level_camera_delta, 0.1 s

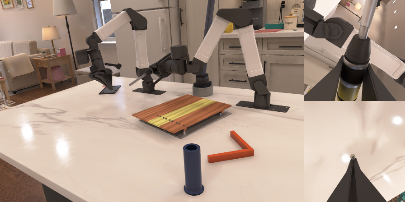R -239 337 1248, 20 88 -43, 81 -40 -43, 2. L -22 256 1218, -48 4 88, -34 -93 -14, 31. Camera 411, -3 32 95, 100 10 0

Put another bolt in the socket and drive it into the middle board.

R520492464496516480498 L500500500500500500495
